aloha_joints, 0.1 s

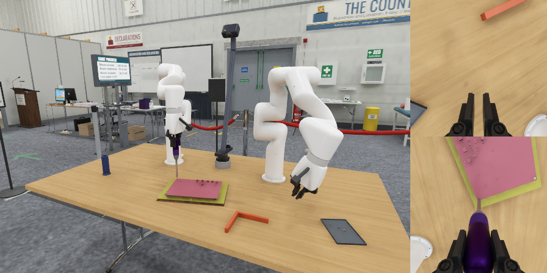R joints 20 -24 14 139 7 64 -56, 345 -122 233, -1 1 -100, 100 -8 -1, 31. L joints -17 6 -15 130 18 61 -68, 414 493 109, -8 -35 -93, -38 -86 35, 11. Camera 1371 569 547, -87 -44 -23, -45 89 -1
[-0.301, 0.106, -0.267, 2.269, 0.322, 1.059, -1.179, 0.12, 0.353, -0.415, 0.241, 2.420, 0.123, 1.126, -0.972, 0.35]

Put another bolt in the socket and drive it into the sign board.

[-0.308, 0.170, -0.304, 2.224, 0.226, 0.975, -1.014, 0.12, 0.353, -0.415, 0.240, 2.418, 0.123, 1.129, -0.972, 0.00]
